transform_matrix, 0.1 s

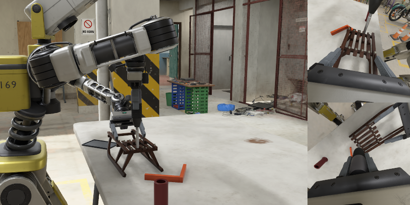R 337 -26 250, 1 0 -100, 34 94 0, 37. L 347 104 107, 3 -85 -52, -100 -3 0, 103. Base. Camera 22 -1134 447, 32 93 -16, 95 -32 0
right matrix: -0.939 0.345 0.014 0.337 0.345 0.939 -0.001 -0.026 -0.014 0.004 -1.000 0.250; gripper: 0.037
left matrix: 0.016 -0.999 0.029 0.347 -0.520 -0.033 -0.853 0.104 0.854 -0.002 -0.520 0.107; gripper: 0.103
base: 0.000 0.000 0.000

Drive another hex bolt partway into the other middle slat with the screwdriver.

right matrix: -0.938 0.345 0.013 0.338 0.345 0.939 -0.003 -0.026 -0.013 0.001 -1.000 0.250; gripper: 0.027
left matrix: 0.016 -0.999 0.028 0.347 -0.530 -0.032 -0.848 0.105 0.848 -0.001 -0.530 0.102
